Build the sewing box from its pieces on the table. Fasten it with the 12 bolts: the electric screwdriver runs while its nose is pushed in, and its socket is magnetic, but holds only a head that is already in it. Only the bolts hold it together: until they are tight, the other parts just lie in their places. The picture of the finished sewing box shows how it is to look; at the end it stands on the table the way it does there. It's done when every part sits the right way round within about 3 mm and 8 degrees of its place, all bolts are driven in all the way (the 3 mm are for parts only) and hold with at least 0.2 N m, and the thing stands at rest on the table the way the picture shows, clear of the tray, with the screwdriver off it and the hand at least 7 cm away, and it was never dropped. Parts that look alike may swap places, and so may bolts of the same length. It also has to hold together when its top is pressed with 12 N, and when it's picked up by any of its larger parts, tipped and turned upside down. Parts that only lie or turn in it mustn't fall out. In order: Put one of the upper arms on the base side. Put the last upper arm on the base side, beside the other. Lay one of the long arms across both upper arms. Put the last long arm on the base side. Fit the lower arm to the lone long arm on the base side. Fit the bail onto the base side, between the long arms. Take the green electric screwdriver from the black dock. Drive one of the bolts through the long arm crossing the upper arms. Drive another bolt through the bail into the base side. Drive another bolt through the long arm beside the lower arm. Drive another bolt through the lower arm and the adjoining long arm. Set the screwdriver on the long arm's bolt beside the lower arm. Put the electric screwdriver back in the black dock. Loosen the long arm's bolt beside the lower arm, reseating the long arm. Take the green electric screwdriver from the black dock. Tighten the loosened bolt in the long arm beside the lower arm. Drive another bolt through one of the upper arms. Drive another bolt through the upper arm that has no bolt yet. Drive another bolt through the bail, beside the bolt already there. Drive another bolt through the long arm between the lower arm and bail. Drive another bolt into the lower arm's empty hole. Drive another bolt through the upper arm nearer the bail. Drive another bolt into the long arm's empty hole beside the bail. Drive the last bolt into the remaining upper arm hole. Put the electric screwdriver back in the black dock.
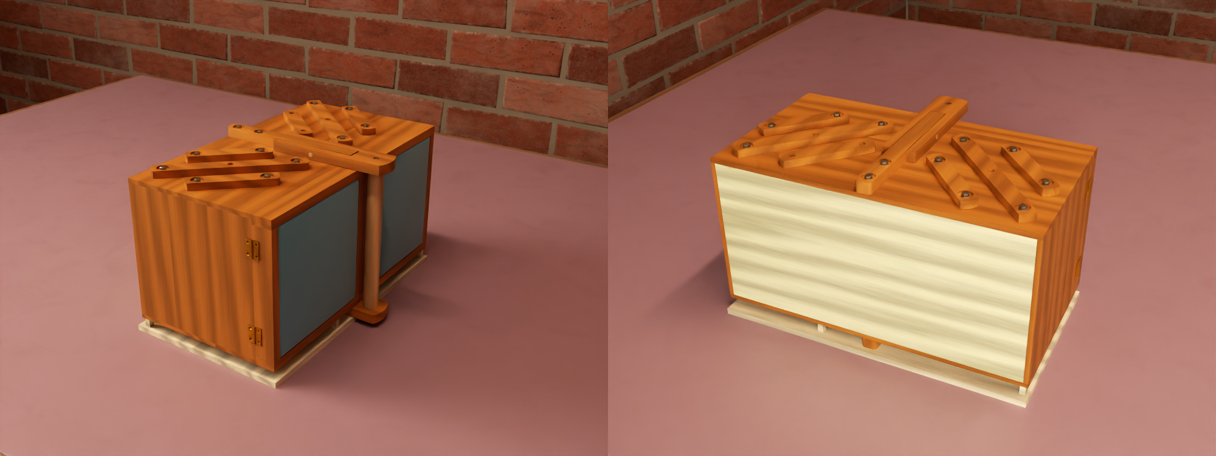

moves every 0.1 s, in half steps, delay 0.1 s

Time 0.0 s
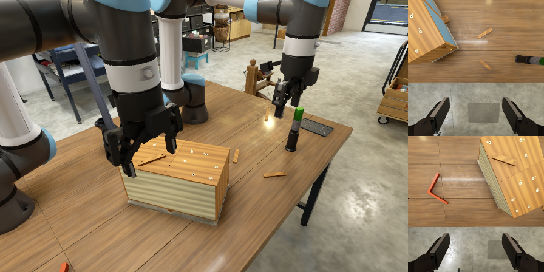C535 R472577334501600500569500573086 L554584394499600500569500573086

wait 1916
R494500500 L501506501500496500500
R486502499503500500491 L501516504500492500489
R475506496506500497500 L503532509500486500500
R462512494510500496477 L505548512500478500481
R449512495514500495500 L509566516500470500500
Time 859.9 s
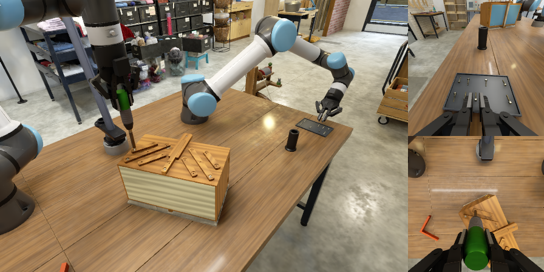C535 R440574393500600502569499573031 L636650494444552436424500565010

hold
hold
hold
hold
hold
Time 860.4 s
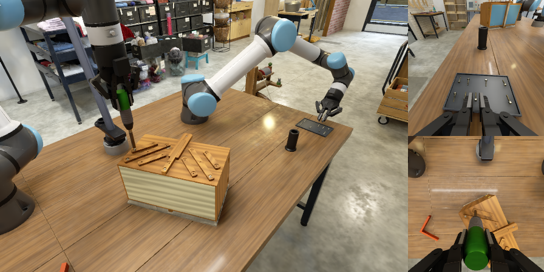C535 R440574393500600502569499573031 L636650494444552436424500565010

hold
hold
hold
hold
hold
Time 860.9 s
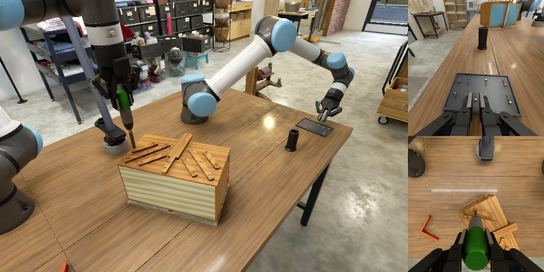C535 R440574393500600502569498573031 L636650494444552436424500565010

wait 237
L494498497
L488496492500502500500
L476490486
L463486480501504499500
L449480471501508499500
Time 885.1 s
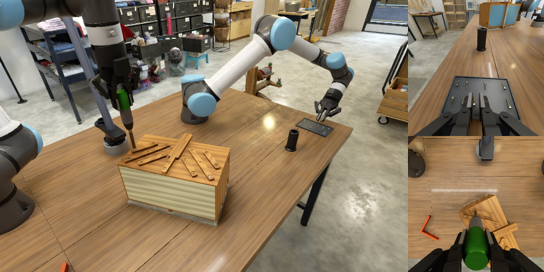C535 R440574393500600502569499573031 L632648492444552436425500566010

L436476464503510500500
L431474461503508500500
L428474460503508497500
L427474459501510499500
L425470460501510499497
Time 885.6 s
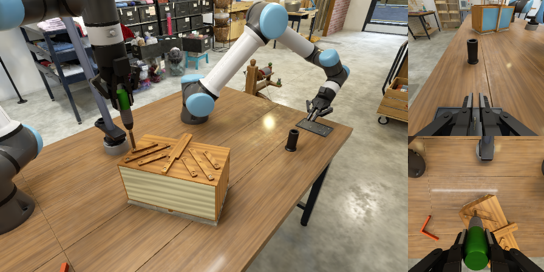C535 R440574393500600502569499573031 L616643483440554441430500571010

L425472460501510499500
L425472457503510500500
L428472458503510500500
L432470459501510499500
L431470461501510499500
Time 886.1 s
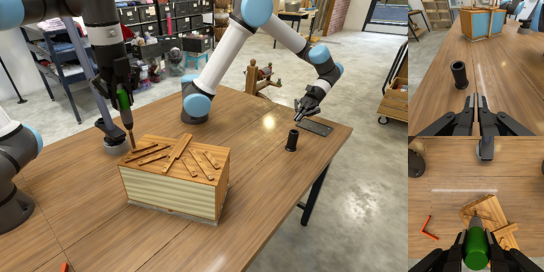C535 R440574393500600502569499573031 L595635471435555448437499577005

L428474460500510500500
L425474457500508500500
L425474457501508499500
L425472457501510499500
L427470459500510500500
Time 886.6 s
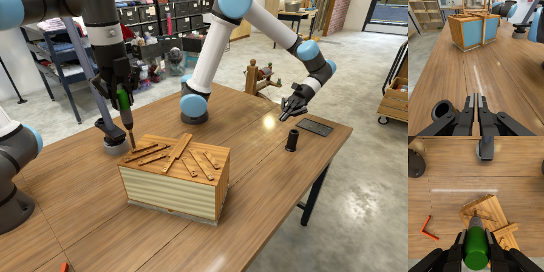C535 R440574393500600502569499573031 L575628460432556454443499582005

L427470459500510500500
L429472462500510500500
L428470460500508500500
L429470459500508500500
L427472459500510500500
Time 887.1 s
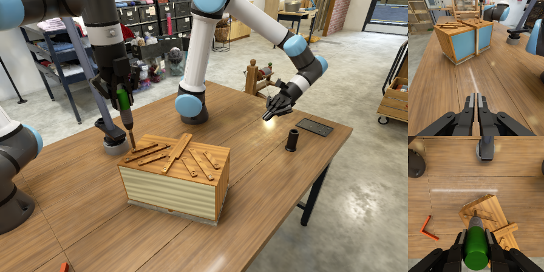C535 R440574393500600502569499573031 L554620449428557460451499587005

L428476460500510500500
L426476462500508500500
L428474460500508500495
L428472460500510500500
L428470458500510500500
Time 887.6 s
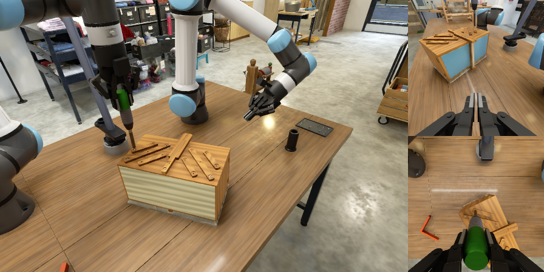C535 R440574393500600502569499573031 L534613438425558467459499591004

L428470458497508500500
L425470457497508500500
L427474459499508501500
L429476459500508500500
L431476458500508500500
